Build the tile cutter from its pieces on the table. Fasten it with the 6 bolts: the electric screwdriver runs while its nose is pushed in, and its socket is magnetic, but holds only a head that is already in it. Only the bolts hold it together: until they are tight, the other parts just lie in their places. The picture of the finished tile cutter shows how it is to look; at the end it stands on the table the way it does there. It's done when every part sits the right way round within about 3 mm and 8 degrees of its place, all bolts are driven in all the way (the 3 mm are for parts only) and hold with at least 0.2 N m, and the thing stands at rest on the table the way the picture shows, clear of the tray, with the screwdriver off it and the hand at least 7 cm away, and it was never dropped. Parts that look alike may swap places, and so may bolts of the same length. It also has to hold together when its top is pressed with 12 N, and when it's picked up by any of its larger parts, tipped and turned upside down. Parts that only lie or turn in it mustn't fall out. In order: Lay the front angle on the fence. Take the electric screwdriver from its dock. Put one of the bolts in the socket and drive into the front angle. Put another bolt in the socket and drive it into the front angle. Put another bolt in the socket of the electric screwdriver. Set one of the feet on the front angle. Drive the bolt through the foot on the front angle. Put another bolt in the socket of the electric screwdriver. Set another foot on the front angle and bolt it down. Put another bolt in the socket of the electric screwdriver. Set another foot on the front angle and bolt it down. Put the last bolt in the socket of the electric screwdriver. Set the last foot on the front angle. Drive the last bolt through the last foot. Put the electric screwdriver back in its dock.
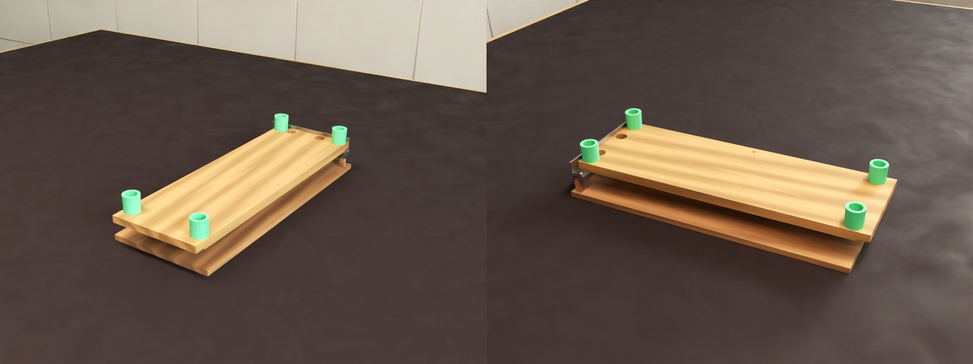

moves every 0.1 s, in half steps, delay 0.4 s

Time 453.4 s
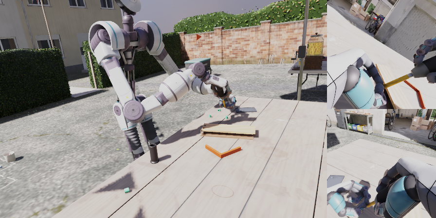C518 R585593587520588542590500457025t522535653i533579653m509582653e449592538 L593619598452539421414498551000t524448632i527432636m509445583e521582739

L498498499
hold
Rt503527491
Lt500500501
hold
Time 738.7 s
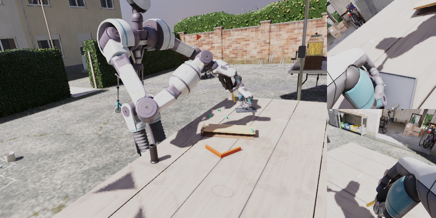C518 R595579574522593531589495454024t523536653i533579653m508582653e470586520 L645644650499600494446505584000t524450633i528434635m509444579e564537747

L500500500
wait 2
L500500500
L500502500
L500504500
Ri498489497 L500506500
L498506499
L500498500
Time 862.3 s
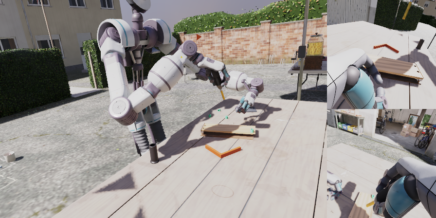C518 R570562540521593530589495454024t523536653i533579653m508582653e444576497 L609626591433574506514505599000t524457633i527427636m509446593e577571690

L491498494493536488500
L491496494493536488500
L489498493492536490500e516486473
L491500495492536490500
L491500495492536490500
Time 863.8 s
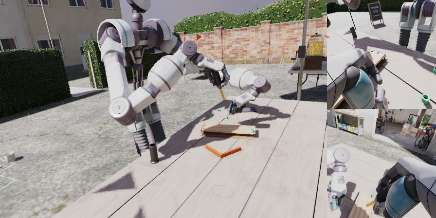C518 R570562540521593531589495454024t523536653i533579653m508582653e444576497 L604628588480593531591506542001t524457633i527426636m509446593e587563671

L492506498487534501500
L494504498487534501500e508486492
L492510500487536501500e512480493
L494508498485536500500e516474494
L494506498485534500500
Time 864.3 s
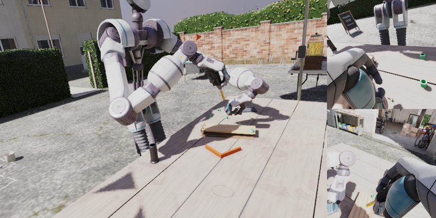C518 R570563540521593531589495454024t523536653i533579653m508582653e444576497 L603630587490597524599508509001t524457633i527426636m509446593e590558668

L494508500487534501500
L492514500487534501500
L494520498490530499500
L496528499494520500500
L500532500
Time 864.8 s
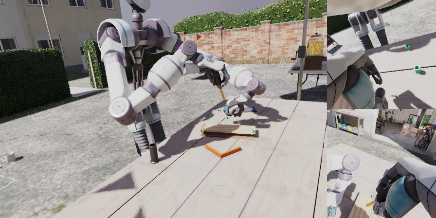C518 R570562540522593531589494454024t523536653i533579653m508582653e444576497 L602632586496599513597507475001t524457633i527426636m509446593e593553667

L500524500498502499500
hold
hold
hold
hold
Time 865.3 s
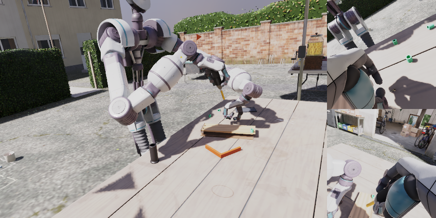C518 R570563540521593531589495454024t523536653i533579653m508582653e444576497 L601639586497600506589505454001t524457633i527426636m509446593e592555665

hold
hold
L500500500
hold
hold
hold
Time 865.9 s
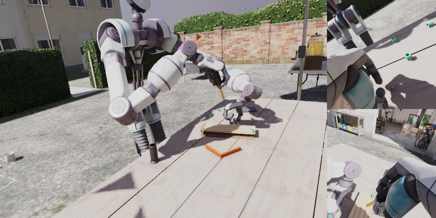C518 R570563540521593531589495454024t523536653i533579653m508582653e444576497 L601640586498600505589505454001t524457633i527426636m509446593e592555665

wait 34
L499502502
L500508506500504500500
L501514511500508500500
L503518511500512500500
L503522511500512500500
L502520509
L501516504
L500508500501502498500
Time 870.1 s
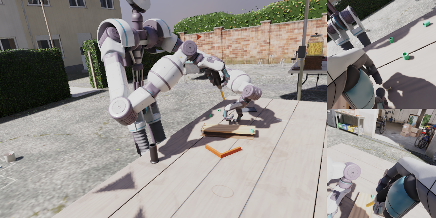C518 R570563540521593531589495454024t523536653i533579653m508582653e444576497 L601642588498600506587505450001t524457633i527426636m509446593e592556665

hold
L500500500500500500500
hold
hold
hold
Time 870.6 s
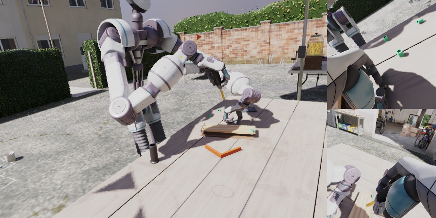C518 R570563540521593531589495454024t523536653i533579653m508582653e444576497 L601646589498600506584504446001t524457633i527426636m509446593e591557664

hold
L499502502
hold
L500502500
L500502500
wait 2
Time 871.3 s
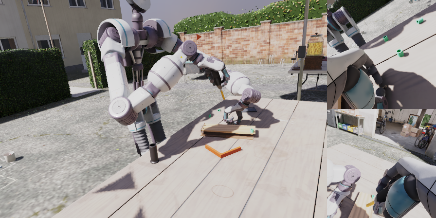C518 R570563540521593531589495454024t523536653i533579653m508582653e444576497 L601646589498600506584505446001t524457633i527426636m509446593e591557664

hold
hold
hold
Le491516502
hold
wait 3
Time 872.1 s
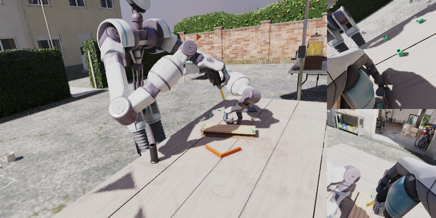C518 R570563540521593531589495454024t523536653i533579653m508582653e444576497 L601647589498600506584505446001t524458633i527426636m509446593e591557664

hold
hold
hold
hold
Lt500500501
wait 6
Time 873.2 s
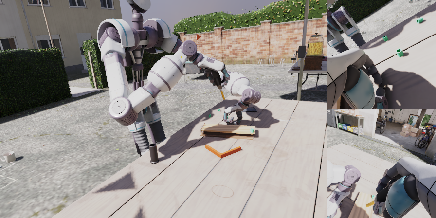C518 R570563540521593531589495454024t523536653i533579653m508582653e444576497 L601647589498600506584505446001t524458633i527426636m509446593e590559665

hold
hold
hold
Lt500501500
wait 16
L501502498
L501502496
hold
Lt500499501i500502500
Lt499500500i500501500
Lt500498499i500503499m500500499
L500502500t500496498i500504498m500500496
Lt501495498i501505498
Lm500500496
L500500500t500498500i500501500m500500496
Lt500498500i500501500m500500496
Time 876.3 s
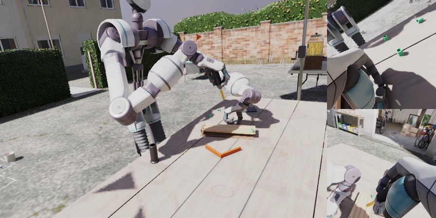C518 R570563540521593531589495454024t523536653i533579653m508582653e444576497 L601647589498600506584505446000t524457633i527427635m509446593e590559664

L500502500t500498500i500502500m500500496
Lt500498500m500500496
L499502502t500498500i500502500m500500496
Lt500497499i500502499m500500496
Li500502499m500499497
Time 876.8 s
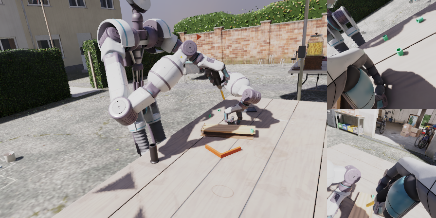C518 R570562540521593531589495454024t523536653i533579653m508582653e444576497 L602647588498600506584505446000t525452631i528432634m509446586e590559664

L500504500i500503499m500499498
Lt500499500i500501500
L500502500m500500501
Lm500500503
hold
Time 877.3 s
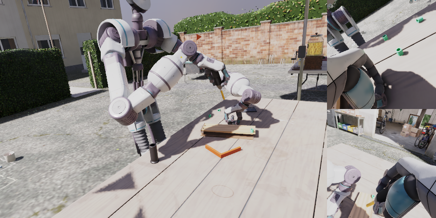C518 R570563540521593531589495454024t523536653i533579653m508582653e444576497 L601647589498600506584505446000t525450631i528433633m509445580e590559664

Lm500500503
Le465548501
hold
hold
hold
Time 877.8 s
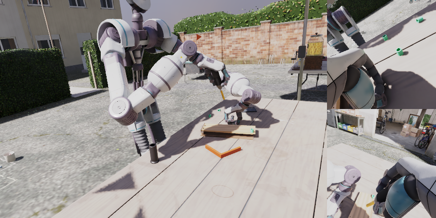C518 R570563540521593531589495454024t523536653i533579653m508582653e444576497 L602647589498600506584505446000t525450631i528433634m509445582e590559664

hold
hold
hold
hold
hold
hold
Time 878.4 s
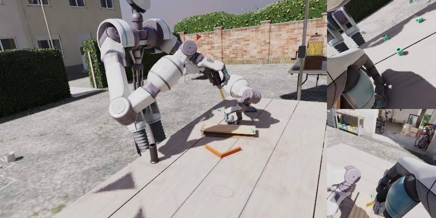C518 R570563540521593531589495454024t523536653i533579653m508582653e444576497 L601647588498600506584505446000t524450631i528434634m509445583e585565664

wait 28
L500498500e510488501
L501496502m500500499
L501494502e514482502
L500492500
L501488498m500500499e513480499
L498488499
L500484500m500500499e514480504
L499490502
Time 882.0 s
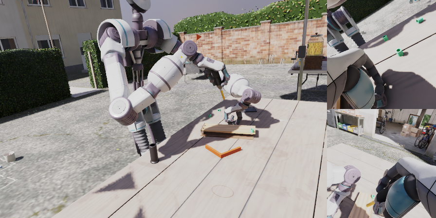C518 R570563540521593531589495454024t523536653i533579653m508582653e444576497 L602647589498600506584505446000t524450632i528433634m509445583e587563665

hold
hold
hold
hold
hold
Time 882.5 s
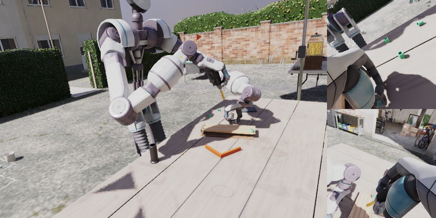C518 R570563540521593531589495454024t523536653i533579653m508582653e444576497 L602643589499600506584504446000t524450632i528433634m509445581e590558665

Li500501500
hold
hold
hold
hold
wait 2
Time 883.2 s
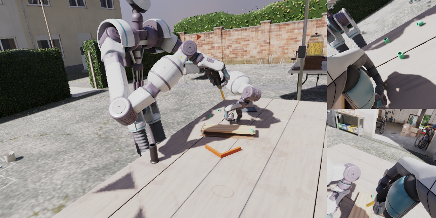C518 R570562540521593531589495454024t523536653i533579653m508582653e444576497 L602644589498600506584505446000t524450632i528434634m509445581e590558665

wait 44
L500492500
L500474500e516474502
L501460498502494501500e526458503
L502458494506482500500e525458499
L501470496511472499500e518470496
L505480495513468499500t501498500
L505488497512464501500
L501494498514464502500
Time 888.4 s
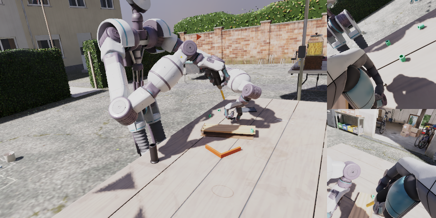C518 R570562540522593531589494454024t523536653i533579653m508582653e444576497 L602638588498600507586505449000t524450632i528434634m509445581e594552666

L502492499515464500500i500502499
L503492497513464499500t500498499
L504496499513464499500
L504496499513464497500e502498507
L505494497513464497500
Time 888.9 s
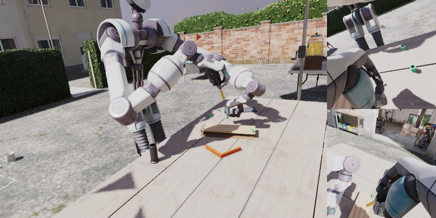C518 R570563540521593531589495454024t523536653i533579653m508582653e444576497 L602634588496598517597509476000t525450632i528433634m509445581e595550665

L507492498513464499500
L505494497512464501500
L505492497512464501500
L505492497512464503500
L504494499511464505500
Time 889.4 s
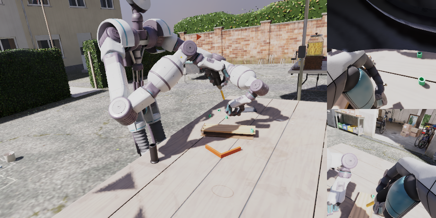C518 R570563540521593531589495454024t523536653i533579653m508582653e444576497 L603632588490596528599507511000t525450632i528433634m509445581e595551666

L504496501511464505500
L506496500511464505500e501498521
L509494498509464506500
L506494500508464508500
L506494502508464508500e489514526
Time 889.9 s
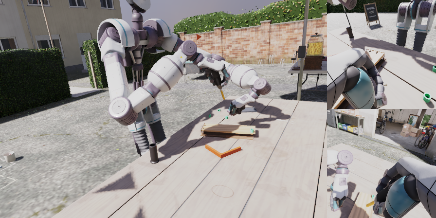C518 R570562540522593531589495454024t523536653i533579653m508582653e444576497 L603630587477591533590506544000t525450632i528433634m509445581e594552669

L506494502508464510500
L506496502508464510500
L506496502507464512500
L506494502507464512500
L506494502506464510500
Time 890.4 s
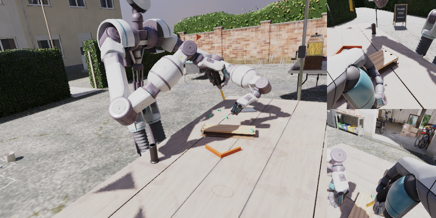C518 R570562540522593531589495454024t523536653i533579653m508582653e444576497 L604628586460586532570506572000t525450632i528433634m509445581e593553675

L504494501506464510500
L503494503505464512500e492498544
L505496505505464514500
L505496504503464513500
L503496503503464513500
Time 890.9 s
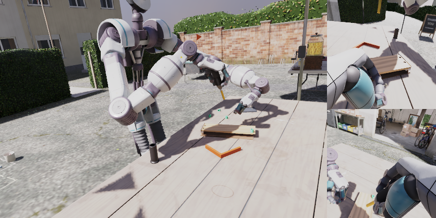C518 R570563540521593531589495454024t523536653i533579653m508582653e444576497 L605626586443579521541505591000t525450632i528434634m509445581e591555683

L503492503501462513500
L503494505499462512500
L502494507499464512500
L503494505497464512500e478494556
L501494504495462511500
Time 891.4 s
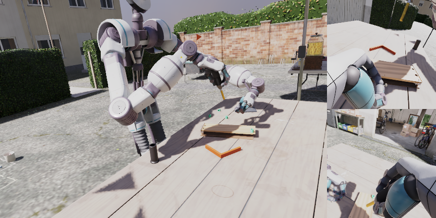C518 R570563540521593531589495454024t523536653i533579653m508582653e444576497 L606624586429571504509504600000t525450632i528434634m509445581e588555695

R503500505 L500496506494462513500
R512506518 L500498506494464513500
R526514534 L499498504492464512500
R540524550e542516528 L501496504492462512500
R549530565 L498496506492462512500
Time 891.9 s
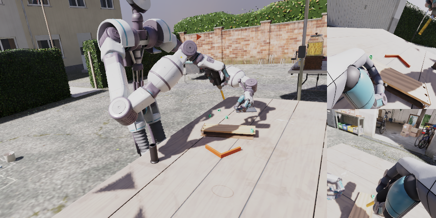C518 R570562540522593531589495454024t523536653i533579653m508582653e444576497 L607622586425563478475504597000t525450632i528434634m509445581e582554709

R555534573 L498496506492464512500
R556536577 L497496503492464512500e458514540
R554540577 L497496503492464512500e448526540
R553538572 L496496505493464511500
R549536563e542514545 L496498505493466511500i500502500e446528531
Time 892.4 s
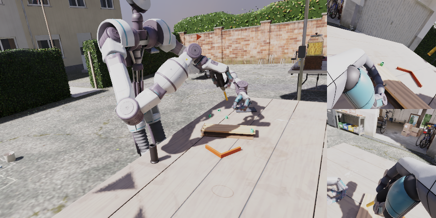C518 R578568550521593531589495454024t523536653i533579653m508582653e453580503 L608620586431552450443504582000t525450632i528434634m509445581e574555722

R542526553 L498494501494472509500
R529520537 L496498501496480507500e465520513
R518514524 L498500499497486503500
R508504508
R501498502 Lt499497498
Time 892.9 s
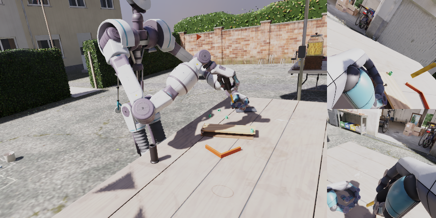C518 R593579570521593531589495454024t523536653i533579653m508582653e467585516 L608619586446541427420500560000t525450632i528434634m509445581e562560732

hold
hold
hold
Lt501497499
hold
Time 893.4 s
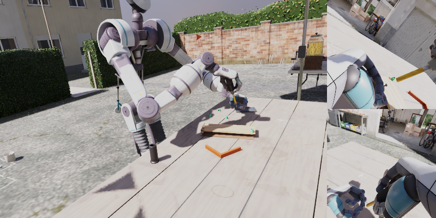C518 R597582575521593530589495454024t523536653i533579653m508582653e471586521 L608618586453538420414499551000t525450633i528434635m509445581e557563734

hold
Li500502499
hold
Lt501497498
hold
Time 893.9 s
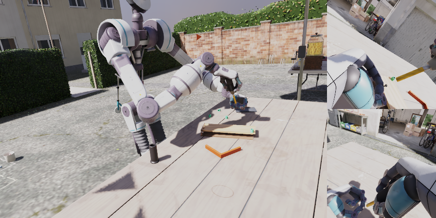C518 R597582575521593531589495454024t523536653i533579653m508582653e471586521 L608618586453538420414499551000t524450633i528434635m509445581e557563734

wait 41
Lt502496498
hold
hold
Lm500500501
hold
Lm500500502
hold
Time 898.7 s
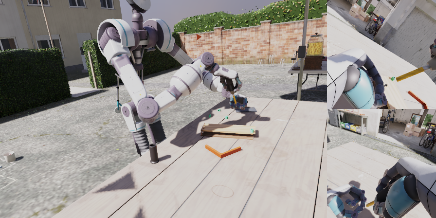C518 R597582575521593531589495454024t523536653i533579653m508582653e471586521 L608618586453538420414499551000t525450633i528434635m509445581e557563734

hold
hold
hold
hold
hold
hold
hold
hold
hold
hold
hold
hold
hold
hold
hold
hold
hold
hold
Lt501496498
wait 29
R499500502
R500508508496502499500
R500514515
R500514516494502500500
R502512515494502500500
R504510509
R503508503
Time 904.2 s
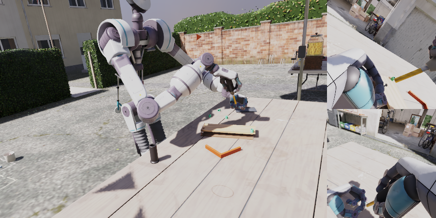C518 R597583576522593529588494454024t523536653i533579653m508582653e471587522 L608618586453538420414499551000t525450633i528434635m509445583e557563734

L500498500
hold
hold
hold
hold
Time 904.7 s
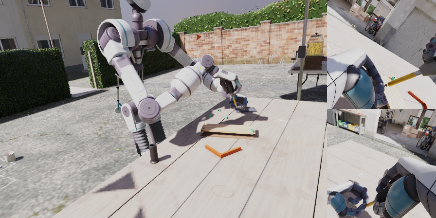C518 R598587579522594526588492453024t523536653i533579653m508582653e471588524 L608618586453538420414499551000t525450633i528434635m509445583e557563734

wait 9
Lt500496498
R500496500
R501494502
hold
hold
hold
hold
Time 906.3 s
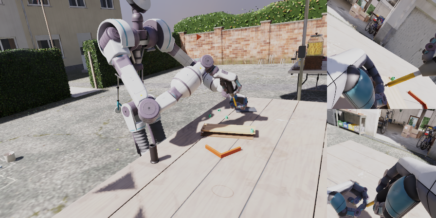C518 R598587579522594526588492453024t523536653i533579653m508582653e471588524 L608618586453538420414499551000t524449633i528434635m509445583e557563734

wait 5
Li500502500
hold
hold
hold
Lt501496497
hold
hold
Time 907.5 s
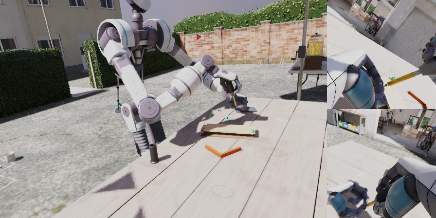C518 R598586579522594526588492453024t523536653i533579653m508582653e472588524 L608618586453538420414499551000t524449633i528434635m509445583e557563734

hold
R500500500
hold
R500500500
R502500501
R501504502
R501506502
R501506502
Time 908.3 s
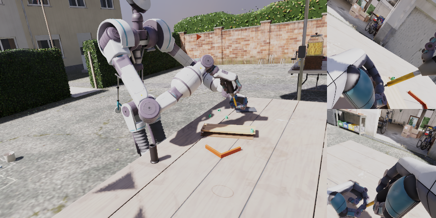C518 R598587579522594526588492453024t523536653i533579653m508582653e472588525 L608618586453538420414499551000t524450633i528434635m509445583e557563734

R501506502
R503508503
R505512504
R503510503
R501508502 L498500499i501503498
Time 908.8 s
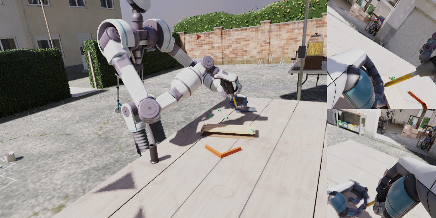C518 R599588579522594526588492453024t523536653i533579653m508582653e472588525 L608618586453538420414499551000t524450633i528434636m509445583e557563734

R501506502 Lt502495497m500500499
R501504502 Li501504498m500500498
R501502502 Lt502495497m500500497
Lm500500497
R499504502
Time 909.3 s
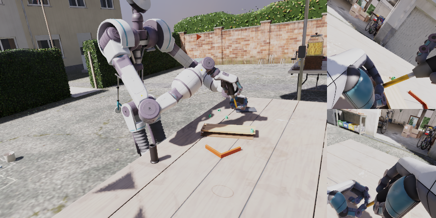C518 R600590580522594526588492453024t523536653i533579653m508582653e471589526 L608619586453538420414499551000t524449633i528434636m509445583e557563734

R500504500
Re498498493 Lm500499499
hold
R500498500
R496490499
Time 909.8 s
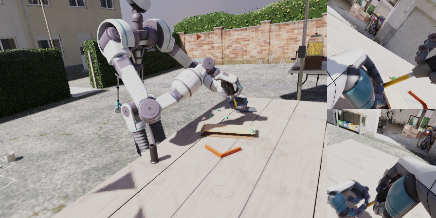C518 R600590580522594526588492453024t523536653i533579653m508582653e472589526 L608619586453538420414499551000t524449633i528433636m509445580e557563734

R496488499
hold
hold
hold
hold
